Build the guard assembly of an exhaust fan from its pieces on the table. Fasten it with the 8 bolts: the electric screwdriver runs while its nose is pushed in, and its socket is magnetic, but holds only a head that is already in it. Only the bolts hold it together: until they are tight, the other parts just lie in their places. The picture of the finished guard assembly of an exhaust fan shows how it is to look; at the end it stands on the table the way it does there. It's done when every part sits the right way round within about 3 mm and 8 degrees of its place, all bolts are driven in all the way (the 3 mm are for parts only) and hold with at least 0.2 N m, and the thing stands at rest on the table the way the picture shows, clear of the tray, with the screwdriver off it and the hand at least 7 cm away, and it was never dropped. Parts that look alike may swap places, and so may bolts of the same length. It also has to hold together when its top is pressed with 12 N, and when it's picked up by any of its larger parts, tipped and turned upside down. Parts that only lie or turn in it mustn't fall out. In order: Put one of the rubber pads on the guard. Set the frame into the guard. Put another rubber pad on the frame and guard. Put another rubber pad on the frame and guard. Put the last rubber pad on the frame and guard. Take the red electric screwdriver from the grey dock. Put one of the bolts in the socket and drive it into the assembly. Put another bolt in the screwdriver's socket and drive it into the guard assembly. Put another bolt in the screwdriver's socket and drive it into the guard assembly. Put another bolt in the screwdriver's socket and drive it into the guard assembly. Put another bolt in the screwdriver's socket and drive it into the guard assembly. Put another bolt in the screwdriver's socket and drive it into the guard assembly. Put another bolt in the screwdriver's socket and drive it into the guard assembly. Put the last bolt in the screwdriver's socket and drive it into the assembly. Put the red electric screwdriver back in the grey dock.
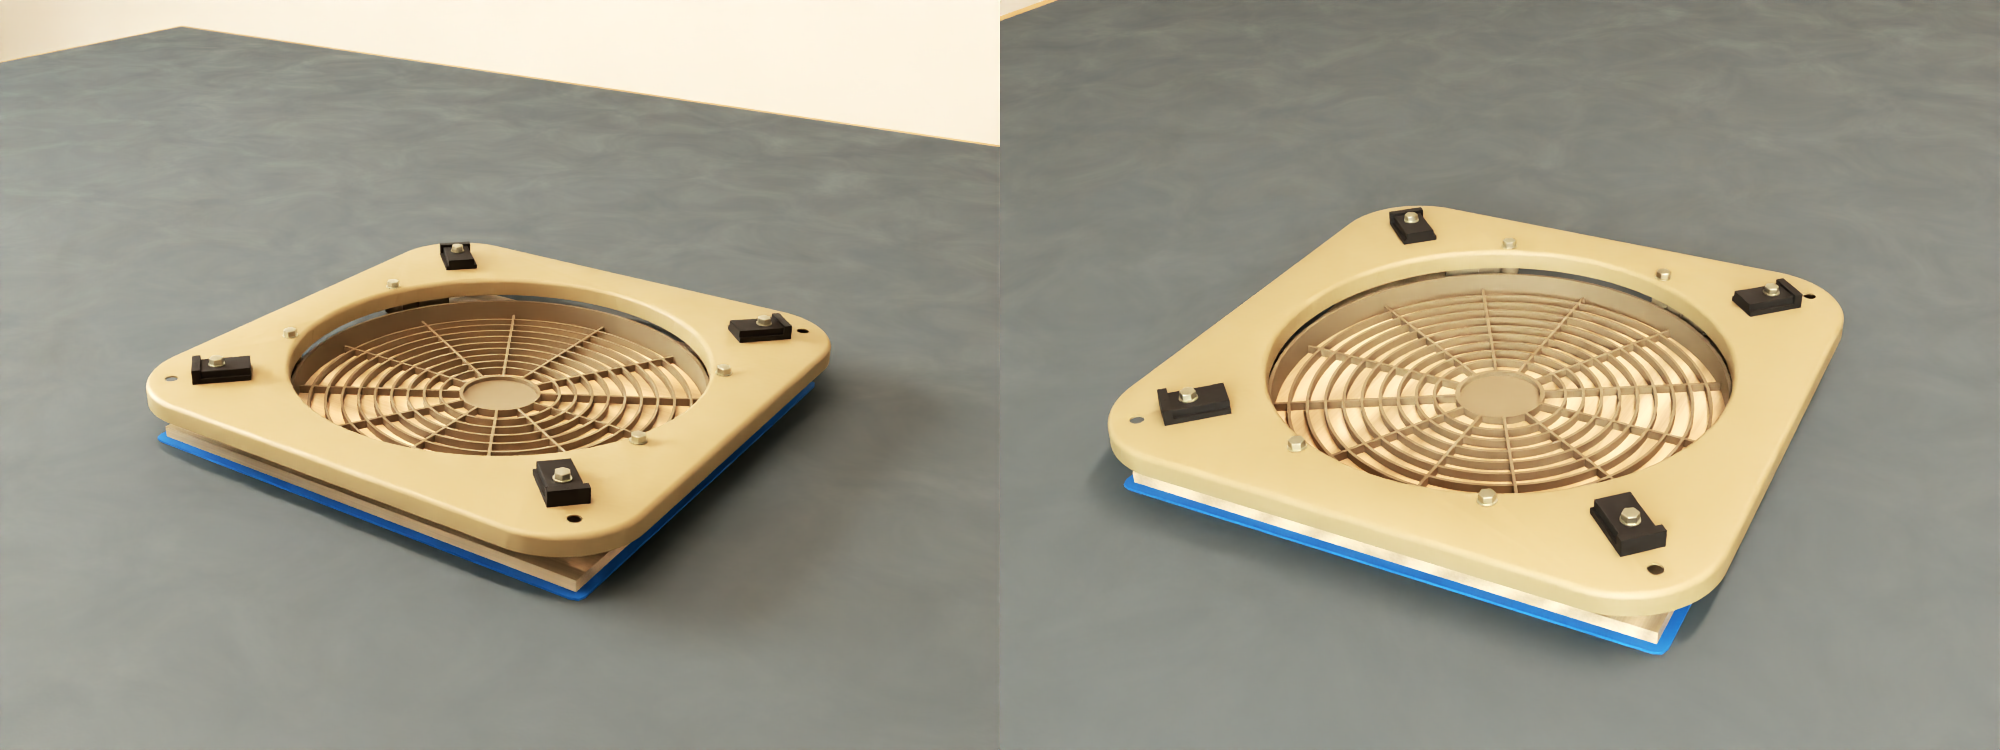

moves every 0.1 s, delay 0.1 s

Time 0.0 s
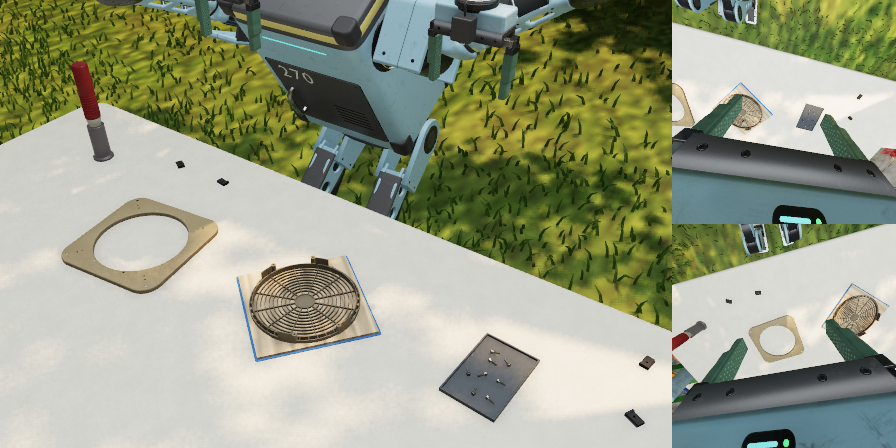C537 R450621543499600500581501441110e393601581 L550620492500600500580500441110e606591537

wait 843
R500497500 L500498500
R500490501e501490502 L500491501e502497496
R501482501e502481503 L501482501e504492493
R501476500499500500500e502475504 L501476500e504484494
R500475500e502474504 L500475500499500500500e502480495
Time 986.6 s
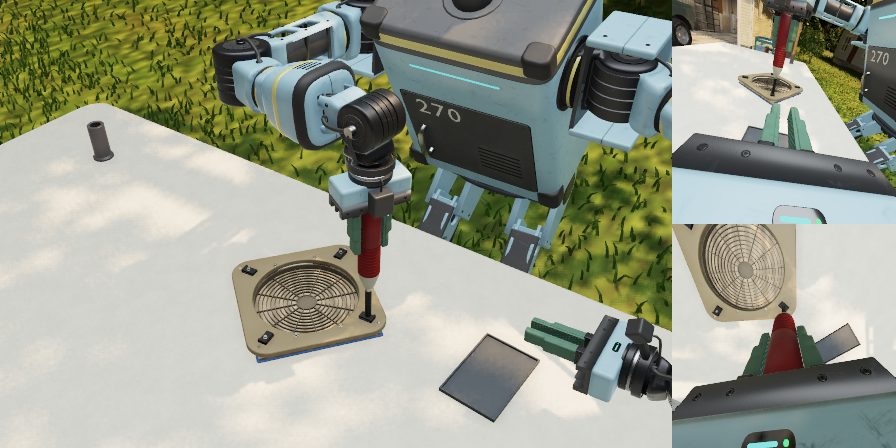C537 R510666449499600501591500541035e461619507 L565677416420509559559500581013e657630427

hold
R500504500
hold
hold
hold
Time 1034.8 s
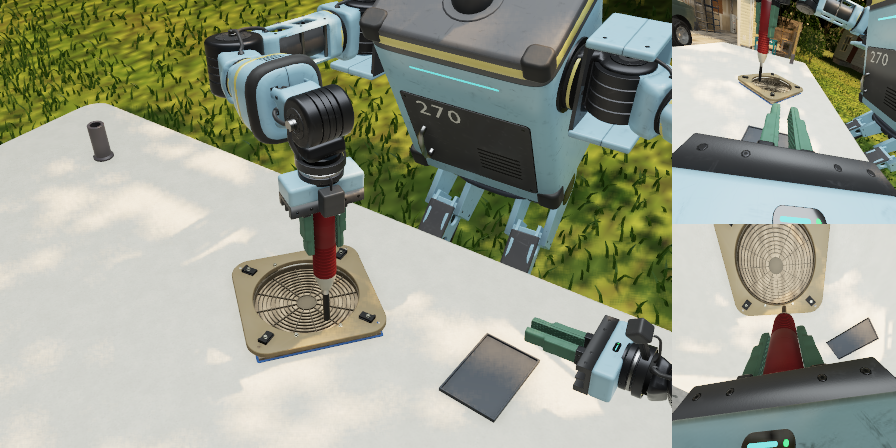C537 R488661442500600501591500541035e456617511 L565677416420509559559500581013e657630428

R479508495
R489505497
hold
R500499500
hold
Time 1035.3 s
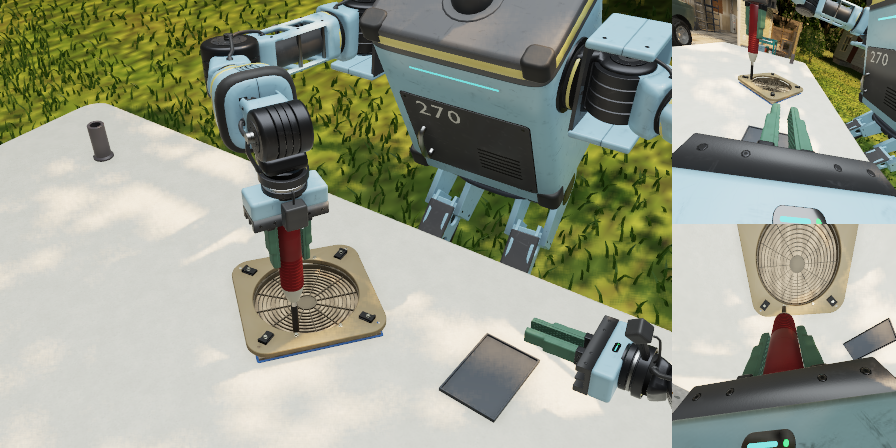C537 R480664440499600501591500541035e455619512 L565677416420509559559500581013e657630428

hold
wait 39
Re499496501
R500501501 Le500500500
R499503502
R499502500
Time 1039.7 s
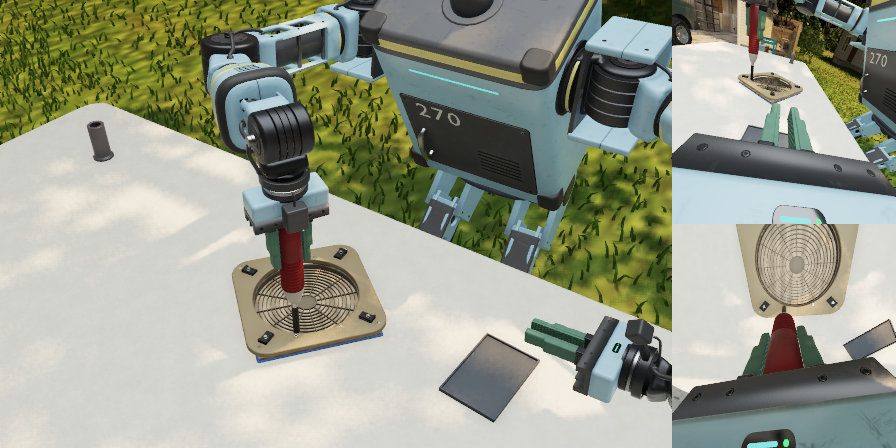C537 R480664440499600500591501541035e455617513 L565676416420509559559501581013e657630428

R500508501
R501505499
R501507500
R500507500
hold
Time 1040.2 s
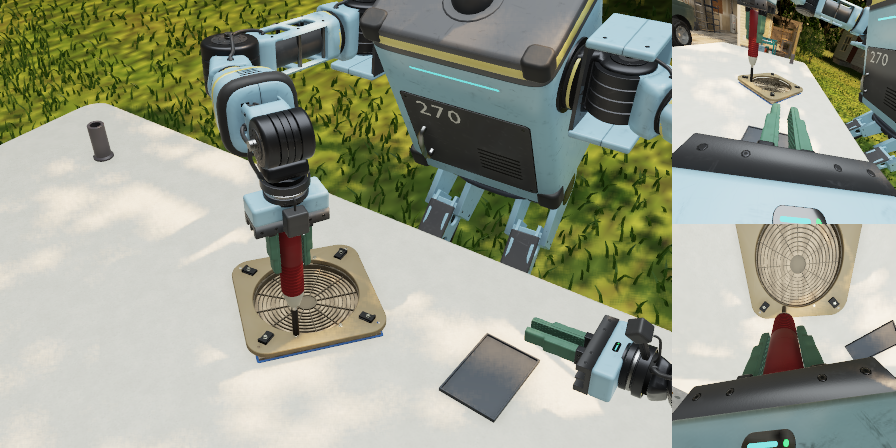C537 R480667441499600500591501541035e455619512 L565677417420509559559500581013e657630428

hold
hold
hold
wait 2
R501502500
R500500500
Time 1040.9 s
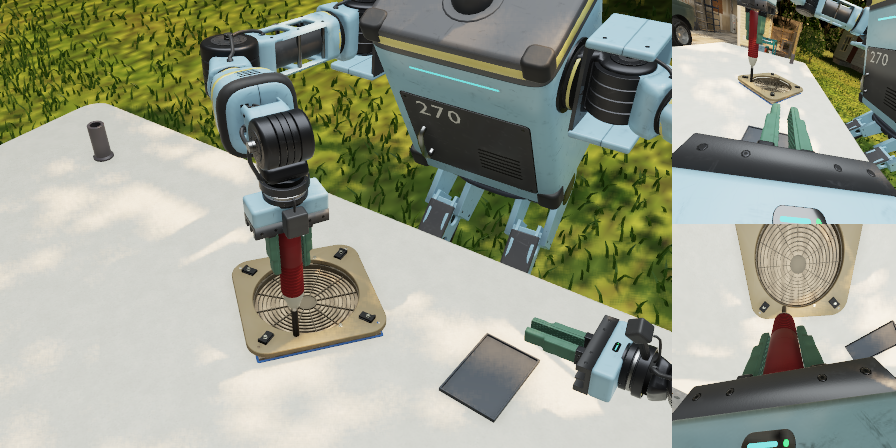C537 R480667440499600501591501541035e455619512 L565677417420509559559500581013e657630428

R500498500
R500498500
hold
hold
hold
